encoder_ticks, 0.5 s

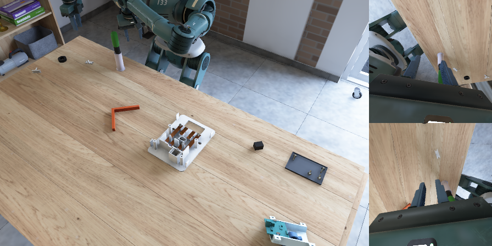R joints 114 76 -92 126 -72 104 127, 329 -310 266, -1 1 -100, -97 -26 1, 24. L joints 102 20 -76 119 -63 90 154, 259 -3 280, -17 -14 -98, 77 -63 -4, 48. Torso joints 343. Base. Camera 1104 867 1027, -55 -38 -75, -57 82 0
3349,2917,1001,3477,1228,3232,3489,24,3208,2276,1187,3407,1329,3070,3805,48,343,0,0,2048

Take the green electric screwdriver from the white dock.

3349,2917,1001,3477,1228,3232,3489,24,3192,2052,1155,3255,1280,2995,3776,48,343,0,0,2048
